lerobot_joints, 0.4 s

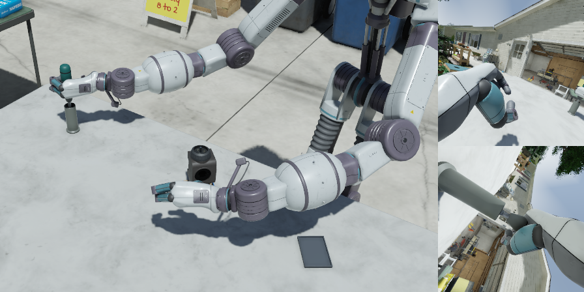R joints 37 21 -1 58 -80 -28 11, 855 -657 181, 26 -97 1, 96 26 6, 0, tips 48 76 129, 29 48 84, 8 47 83. L joints 48 19 -36 57 112 -34 -29, 867 31 158, 8 -85 -52, -93 13 -36, 8, tips 24 -38 134, 26 -79 135, 9 -55 93. Torso joints 564. Base. Camera 1482 913 1112, -54 -59 -60, -76 64 5
{"right_j1.pos": 36.5, "right_j2.pos": 21.1, "right_j3.pos": -1.0, "right_j4.pos": 58.0, "right_j5.pos": -79.9, "right_j6.pos": -28.3, "right_j7.pos": 10.7, "right_grip.pos": 0, "right_thumb_x.pos": 47.6, "right_thumb_y.pos": 75.6, "right_thumb_z.pos": 128.5, "right_index_x.pos": 29.2, "right_index_y.pos": 48.2, "right_index_z.pos": 84.0, "right_middle_x.pos": 7.7, "right_middle_y.pos": 47.1, "right_middle_z.pos": 83.3, "left_j1.pos": 47.7, "left_j2.pos": 19.2, "left_j3.pos": -35.7, "left_j4.pos": 57.0, "left_j5.pos": 111.7, "left_j6.pos": -34.1, "left_j7.pos": -29.0, "left_grip.pos": 7, "left_thumb_x.pos": 24.3, "left_thumb_y.pos": -37.8, "left_thumb_z.pos": 133.6, "left_index_x.pos": 26.1, "left_index_y.pos": -78.6, "left_index_z.pos": 135.4, "left_middle_x.pos": 8.7, "left_middle_y.pos": -54.5, "left_middle_z.pos": 92.5, "t1.pos": 564.0, "forward.pos": 0.0, "left.pos": 0.0, "turn_left.pos": 0.0}

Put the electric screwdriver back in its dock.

{"right_j1.pos": 37.1, "right_j2.pos": 21.4, "right_j3.pos": -3.1, "right_j4.pos": 53.8, "right_j5.pos": -84.4, "right_j6.pos": -28.9, "right_j7.pos": 18.0, "right_grip.pos": 0, "right_thumb_x.pos": 46.8, "right_thumb_y.pos": 79.3, "right_thumb_z.pos": 126.0, "right_index_x.pos": 29.5, "right_index_y.pos": 55.2, "right_index_z.pos": 72.0, "right_middle_x.pos": 8.4, "right_middle_y.pos": 55.1, "right_middle_z.pos": 73.3, "left_j1.pos": 47.6, "left_j2.pos": 19.2, "left_j3.pos": -35.6, "left_j4.pos": 57.0, "left_j5.pos": 111.7, "left_j6.pos": -34.2, "left_j7.pos": -29.0, "left_grip.pos": 7, "left_thumb_x.pos": 24.4, "left_thumb_y.pos": -37.8, "left_thumb_z.pos": 133.6, "left_index_x.pos": 26.5, "left_index_y.pos": -78.3, "left_index_z.pos": 135.4, "left_middle_x.pos": 8.7, "left_middle_y.pos": -54.6, "left_middle_z.pos": 92.2, "t1.pos": 564.3, "forward.pos": 0.0, "left.pos": 0.0, "turn_left.pos": 0.0}
